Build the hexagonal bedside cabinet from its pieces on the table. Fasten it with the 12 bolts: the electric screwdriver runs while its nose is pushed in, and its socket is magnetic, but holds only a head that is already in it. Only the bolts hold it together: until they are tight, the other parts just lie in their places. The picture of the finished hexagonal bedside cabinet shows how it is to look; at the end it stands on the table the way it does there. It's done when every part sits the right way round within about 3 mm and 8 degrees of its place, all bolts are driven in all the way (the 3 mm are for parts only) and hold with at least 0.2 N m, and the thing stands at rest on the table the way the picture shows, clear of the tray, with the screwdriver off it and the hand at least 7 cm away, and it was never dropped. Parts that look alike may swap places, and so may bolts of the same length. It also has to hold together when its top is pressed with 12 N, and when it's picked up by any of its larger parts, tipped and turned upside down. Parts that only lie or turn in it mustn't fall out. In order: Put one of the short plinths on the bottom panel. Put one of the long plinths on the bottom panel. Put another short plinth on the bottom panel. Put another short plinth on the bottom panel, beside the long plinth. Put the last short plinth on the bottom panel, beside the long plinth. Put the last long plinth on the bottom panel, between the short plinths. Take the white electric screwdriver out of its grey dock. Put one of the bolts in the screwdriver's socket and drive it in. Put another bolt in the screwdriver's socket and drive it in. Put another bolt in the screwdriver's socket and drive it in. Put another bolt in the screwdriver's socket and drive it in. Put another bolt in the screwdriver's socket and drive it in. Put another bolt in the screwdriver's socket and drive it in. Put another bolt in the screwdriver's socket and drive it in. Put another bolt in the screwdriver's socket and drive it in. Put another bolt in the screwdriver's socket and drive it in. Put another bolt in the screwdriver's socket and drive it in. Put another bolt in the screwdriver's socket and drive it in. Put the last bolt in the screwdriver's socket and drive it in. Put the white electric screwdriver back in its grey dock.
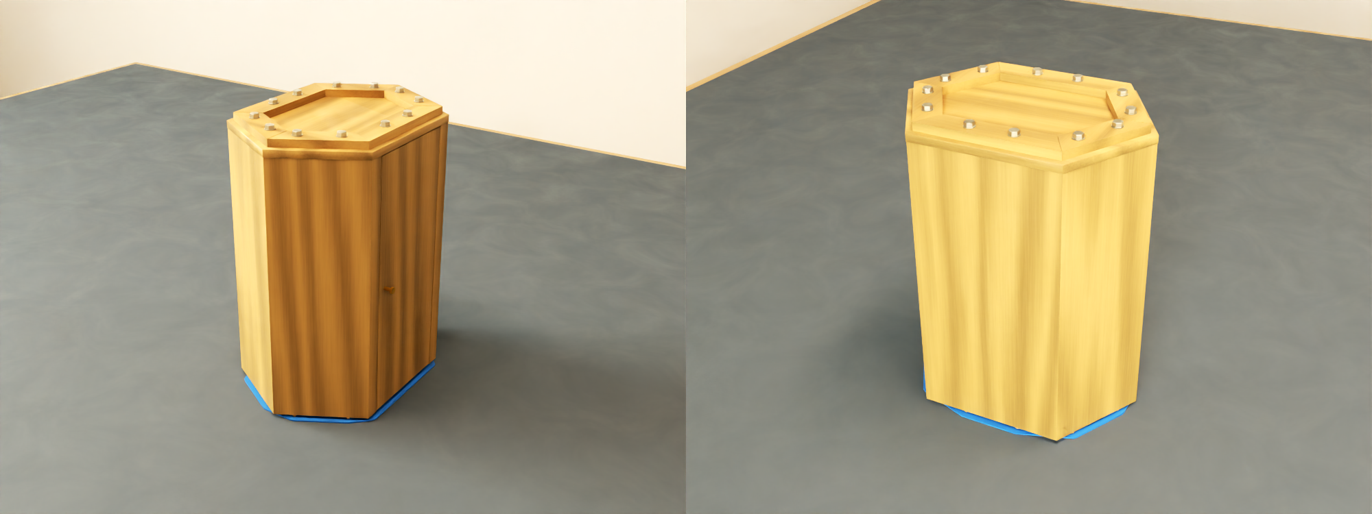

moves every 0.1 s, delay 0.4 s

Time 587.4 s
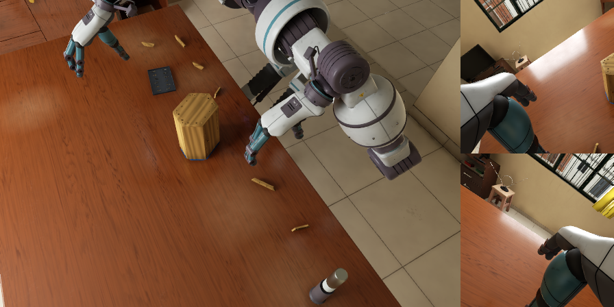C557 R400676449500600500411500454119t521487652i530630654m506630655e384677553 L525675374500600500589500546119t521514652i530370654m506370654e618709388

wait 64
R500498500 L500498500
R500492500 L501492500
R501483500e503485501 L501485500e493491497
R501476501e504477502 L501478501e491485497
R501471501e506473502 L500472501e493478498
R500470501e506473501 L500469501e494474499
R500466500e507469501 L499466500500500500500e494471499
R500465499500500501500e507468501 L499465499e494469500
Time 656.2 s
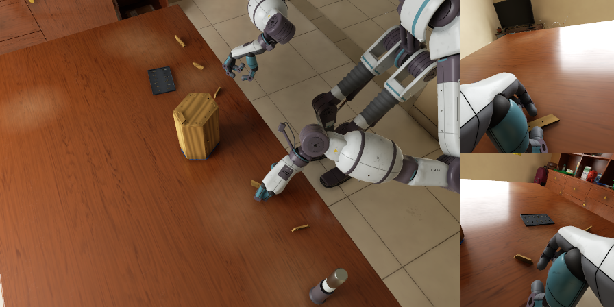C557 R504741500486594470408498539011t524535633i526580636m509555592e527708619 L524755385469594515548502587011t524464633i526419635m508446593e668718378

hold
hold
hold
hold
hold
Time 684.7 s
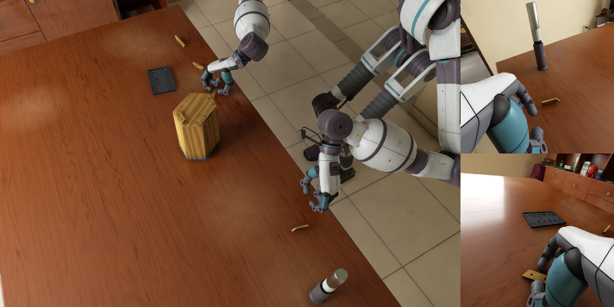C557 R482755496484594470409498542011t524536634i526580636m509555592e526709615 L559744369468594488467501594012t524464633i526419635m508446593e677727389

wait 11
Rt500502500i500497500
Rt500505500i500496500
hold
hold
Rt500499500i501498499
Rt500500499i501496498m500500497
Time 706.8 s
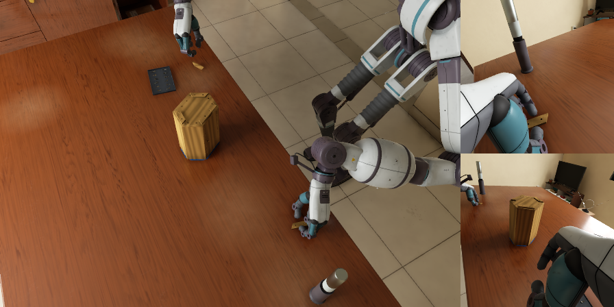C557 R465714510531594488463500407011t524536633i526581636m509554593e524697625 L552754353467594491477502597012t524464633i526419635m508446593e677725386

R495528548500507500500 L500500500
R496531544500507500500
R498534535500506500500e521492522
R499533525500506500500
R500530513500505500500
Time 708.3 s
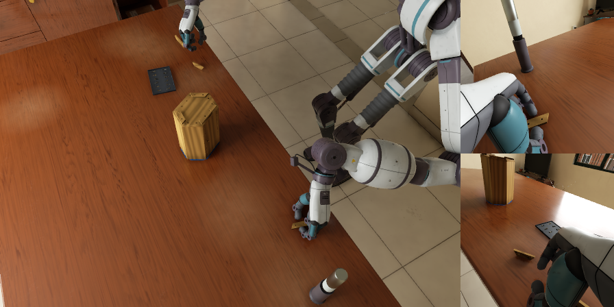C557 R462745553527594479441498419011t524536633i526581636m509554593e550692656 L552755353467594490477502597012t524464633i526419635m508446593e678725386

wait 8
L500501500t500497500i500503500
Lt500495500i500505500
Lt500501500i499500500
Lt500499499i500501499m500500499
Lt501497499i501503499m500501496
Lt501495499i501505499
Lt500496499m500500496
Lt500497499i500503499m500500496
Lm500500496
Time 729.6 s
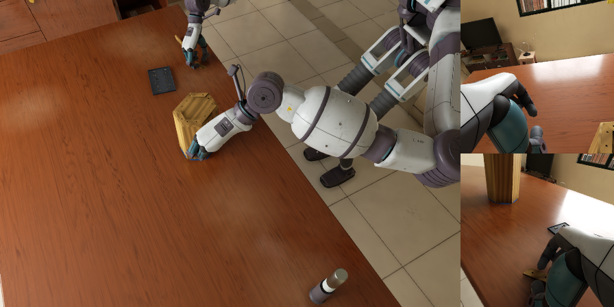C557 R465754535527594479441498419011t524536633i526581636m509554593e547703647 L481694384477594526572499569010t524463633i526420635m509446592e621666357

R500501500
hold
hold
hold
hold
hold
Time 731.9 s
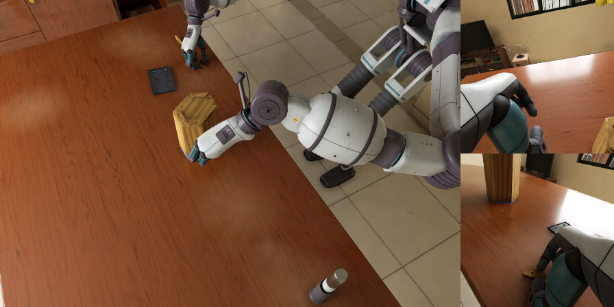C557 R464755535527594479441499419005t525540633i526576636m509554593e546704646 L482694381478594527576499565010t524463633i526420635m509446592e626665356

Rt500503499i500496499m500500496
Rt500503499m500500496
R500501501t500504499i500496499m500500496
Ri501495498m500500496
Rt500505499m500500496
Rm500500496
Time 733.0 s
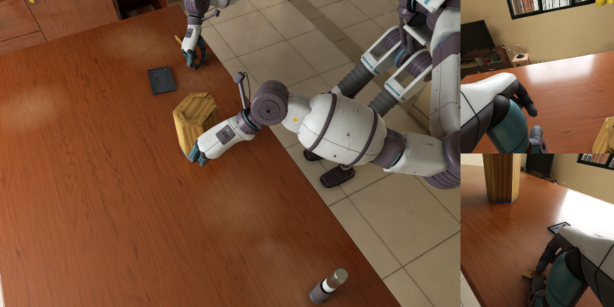C557 R464755535527594479441498419002t524541633i527573635m509554582e546704646 L482694381478594527576499565010t524463633i526420635m509446592e626665356

hold
hold
hold
Re508518491
hold
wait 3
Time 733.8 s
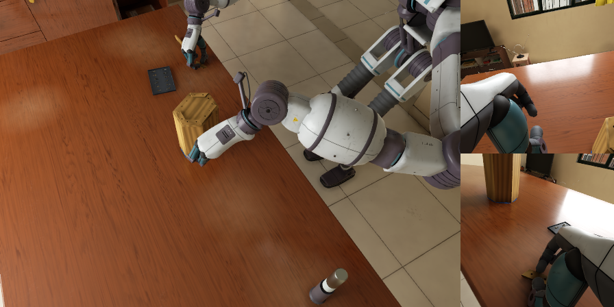C557 R464755535527594479441499419003t524541633i527573635m509556578e546704646 L482694381478594527576499565010t524463633i526420635m509446592e625665356

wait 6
R500499500
R500495499
R500490499500501500500
R501484498t501505498
R501476495500502500500
R502470490500503500500
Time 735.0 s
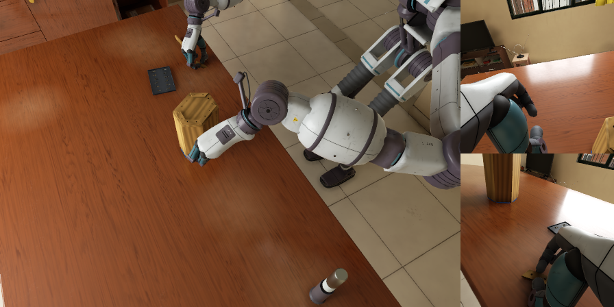C557 R465755535527594479441499419003t524541633i527572635m509556578e548708644 L482694381478594527576499565010t524463633i526420635m509446592e626664356

R502464485500504500500
R503461478500505499500
R504460472500505499500
R505461466500505499500
R505464462500505500500
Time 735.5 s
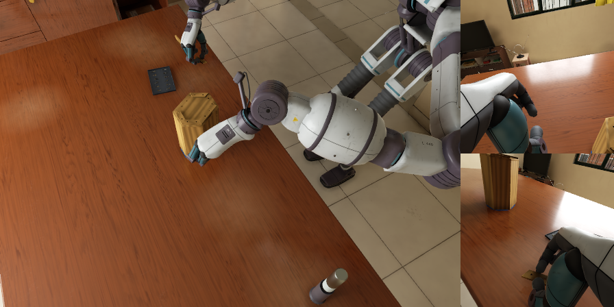C557 R465746533526594478439499421003t524541633i527572635m509556578e547705645 L482694381478594527576499565010t524463633i526420635m509446592e626664356

R506467459499505500500
R508470457499505500500
R508472455500506500500
R508475452500506500500
R508477450500506500500
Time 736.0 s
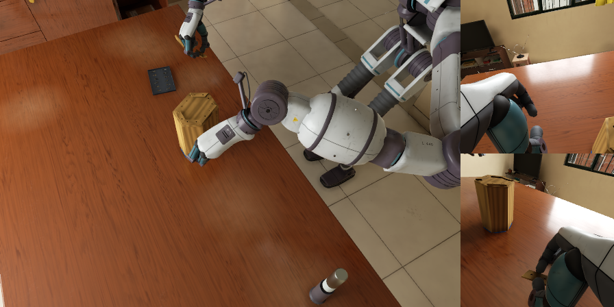C557 R467726518525594476432500427003t524541633i527572635m509556578e538704638 L482694381478594527576499565010t524463633i526420635m509446592e626664356

R509478450500505500500
R509479450500505500500
R508483450500506500500
R507485449500506500500
R507487449500506500500
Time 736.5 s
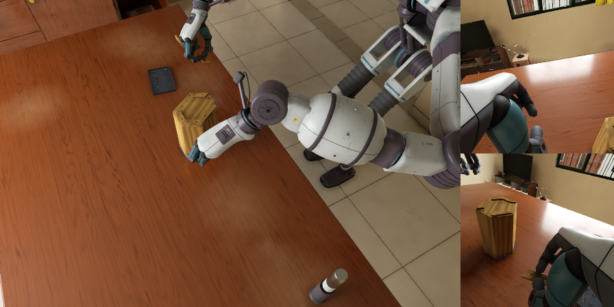C557 R471712494523594473425500434003t524541633i527572635m509556578e527707620 L482694381478594527576499565010t524463633i526420635m509446592e626664356

R507488449500505500500
R507490451500505500500
R506491453500505500500 L500500500
R506493457500505500500e492495460
R505497463500504500500
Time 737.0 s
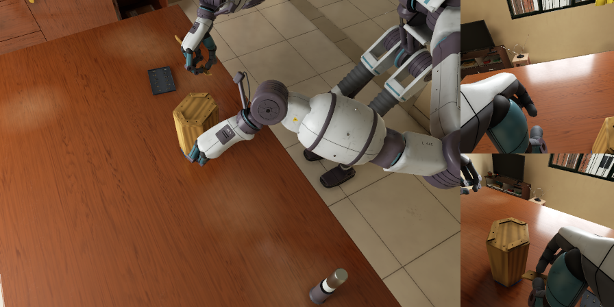C557 R475703468521593471418501442003t524541633i527572635m509556578e518708595 L482694381478594527576499565010t524463633i526420635m509446592e626664356

R505501471500503500500
R505505479500502501500
R503506487499502501500i500496498
R501507494
R500506498
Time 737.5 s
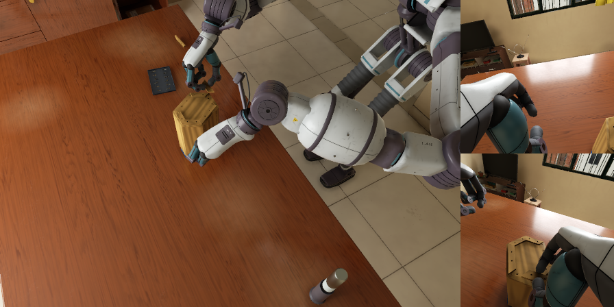C557 R478699445520593470414502449003t524541633i527572635m509556578e513707572 L482694381478594527576499565010t524463633i526420635m509446592e625664356

R500504499
hold
hold
Rt502505497
hold
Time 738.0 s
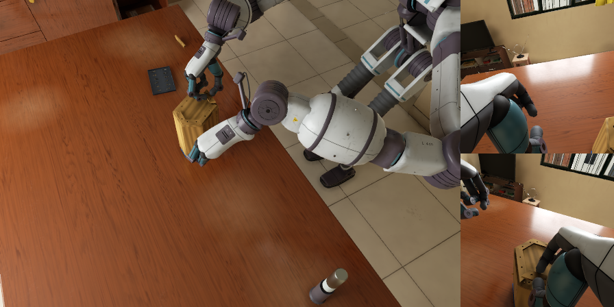C557 R479702439518593469413501451003t524541633i527572635m509556578e514708567 L482694381478594527576499565010t524463633i526420635m509446592e626664356

hold
hold
Rt500505498
hold
hold
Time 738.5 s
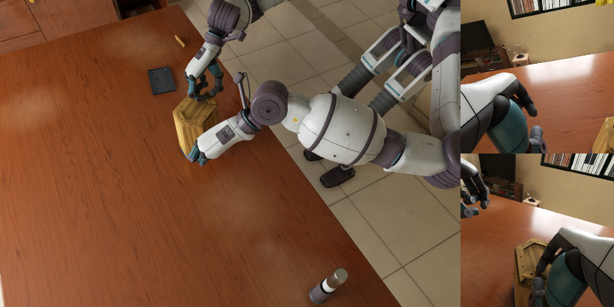C557 R480703438518593469413501451003t525541633i527572635m509556578e514709567 L482694381478594527576499565010t524463633i526420635m509446592e626664356

hold
hold
hold
hold
hold
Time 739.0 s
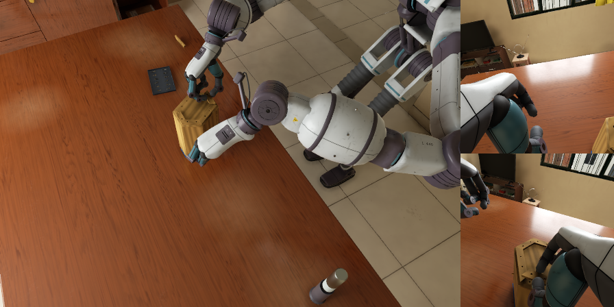C557 R480703438518593469413501451003t525541633i527572635m509556578e514709567 L482694381478594527576499565010t524463633i526420635m509446592e626664356

hold
R501501501
R502503502500499500500
R504505502500498500500
R505506503500497500500
R504506503
R502505502500498501500
R500504500
R498502499500500500500
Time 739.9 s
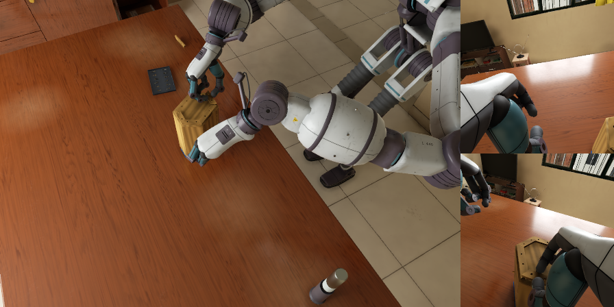C557 R481704439519593469414501450003t525541633i527572635m509556578e515709568 L482694381478594527576499565010t524463633i526420635m509446592e626664356

R497501498
hold
R499500499
R499500500
Rt500505498
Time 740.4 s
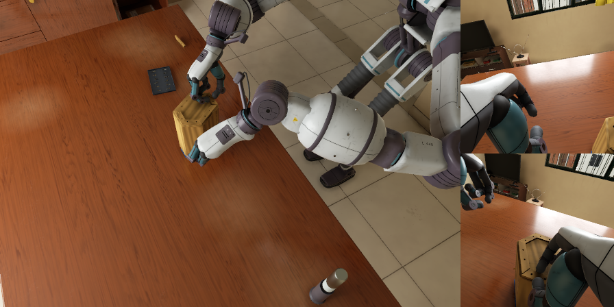C557 R481706440519593470415501448003t525541633i527572635m509556578e515710570 L482694381478594527576499565010t524463633i526420635m509446592e626664356

R500501500i501495498
hold
hold
hold
hold
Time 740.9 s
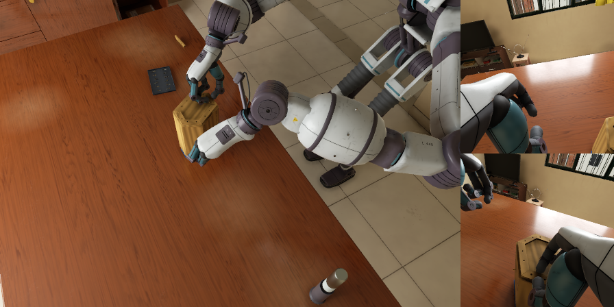C557 R480706439519593470414501448002t525541633i527572635m509556578e515710569 L482694381478594527576499565010t524463633i526420635m509446592e626664356

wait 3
R501501500
hold
R500501501
hold
R499501500
hold
hold
R500501500
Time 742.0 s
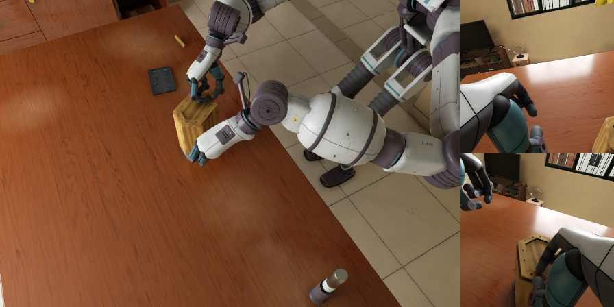C557 R481706439519593470414501448002t525542633i527572635m509556578e515710569 L482694381478594527576499565010t524463633i526420635m509446592e626664356

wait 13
Rt500503499i501497499
Rt500501500i500499500
Rt500499500i500501500
hold
Rt500498500i500502500
Rt500498500
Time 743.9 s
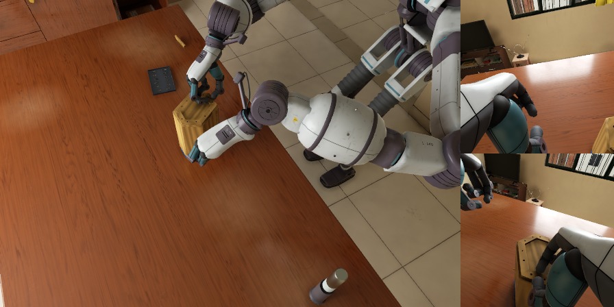C557 R480707439519593470414501448002t525541633i527572635m509556578e515710569 L482694381478594527576499565010t524463633i526420635m509446592e626664356

Rt500495500i499505500m500500502
Rt500496500i499506500m500499507
Rt499498500m500498509
Rm500499509
Rm500500507
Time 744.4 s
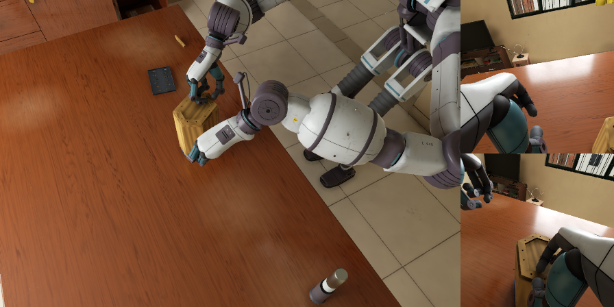C557 R480707439519593470414501448005t525539633i527574635m509556578e515711569 L482694381478594527576499565010t524463633i526420635m509446592e626664356

hold
R500499500m500500503
R500498500
R500498500
hold
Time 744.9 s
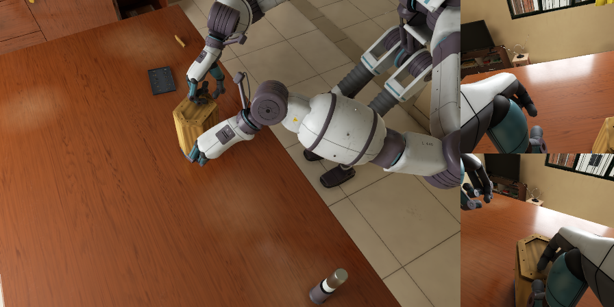C557 R480707439519593470414501448010t524537633i526580635m509554591e515711569 L482694381478594527576499565010t524463633i526420635m509446592e626664356

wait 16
R500499500
R500498500
R500496501t500499501i500501500
R500494504
R499492509
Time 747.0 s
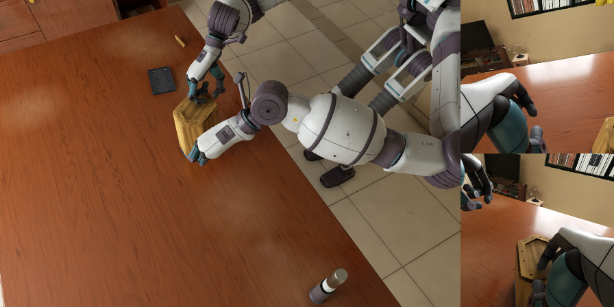C557 R480706439519593470414501448010t524536633i526580635m509554593e515710569 L482694381478594527576499565010t524463633i526420635m509446592e626664356

R497492517
R495493526500499500500
R493495537e500496534
R491497545
R491498551
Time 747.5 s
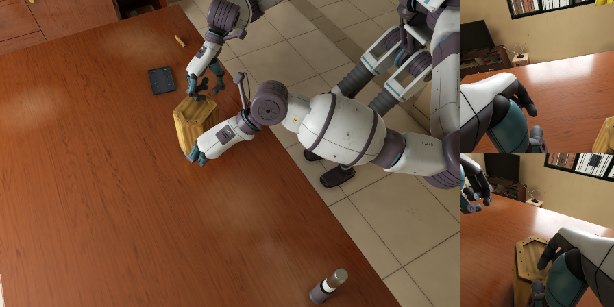C557 R480703442519593470414500448011t524535634i526580635m509554593e515709570 L482694381478594528576499565010t524463633i526420635m509446592e626664356

R491500553500499500500
R490502555
R490503555500499500500
R490503556
R490503555500499499500
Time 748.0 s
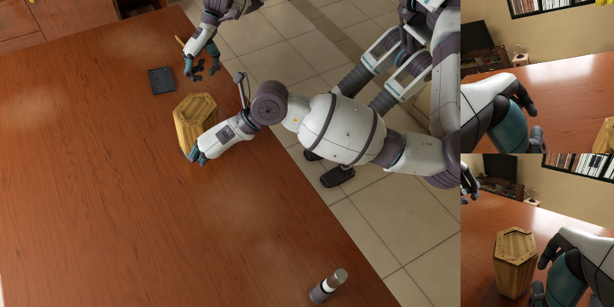C557 R476701463519593470415500448012t524535634i526580635m509554593e516708587 L482694381478594528576499565010t524463633i526420635m509446592e626664356

R489503555e517487550
R489504555501499500500
R488505555501499500500
R488507553500499500500
R488507553500499500500
